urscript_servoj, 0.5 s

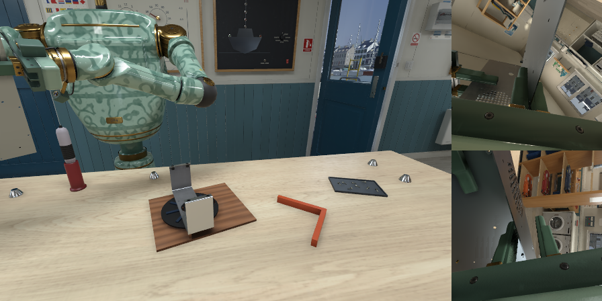R joints 79 44 -49 106 -131 70 87, 600 -129 470, 68 58 -46, 35 29 89, 26. L joints 58 22 -60 104 24 -31 74, 571 -67 377, 65 -76 -2, 67 59 -45, 1. Torso joints 354. Base. Camera 1002 308 364, -93 13 -35, 15 99 -1
servoj([1.3779, 0.7602, -0.8602, 1.8465, -2.2905, 1.2261, 1.5147]) # right
rq_move(195) # right
servoj([1.0149, 0.3858, -1.0433, 1.8173, 0.4109, -0.5346, 1.2869]) # left
rq_move(253) # left
set_torso([0.354])
set_base([0.000, 0.000, 0.0000])

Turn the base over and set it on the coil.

servoj([1.4168, 0.8943, -0.7838, 1.9600, -2.1870, 1.3138, 1.4988]) # right
servoj([0.9908, 0.3907, -1.0141, 1.8609, 0.3632, -0.5813, 1.2841]) # left
rq_move(255) # left
